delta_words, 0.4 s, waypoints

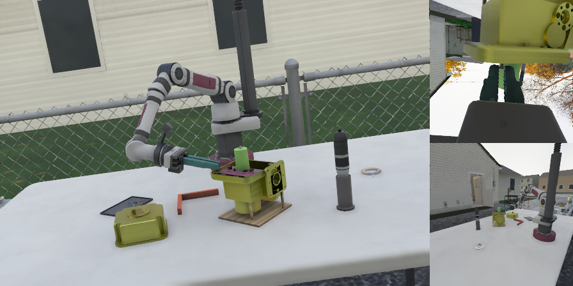R -47 345 1206, 92 23 -31, 33 -2 95, 6. Camera 1258, -3 23 97, 99 14 0

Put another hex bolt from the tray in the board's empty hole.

R down 4 tipaway 0 close 6
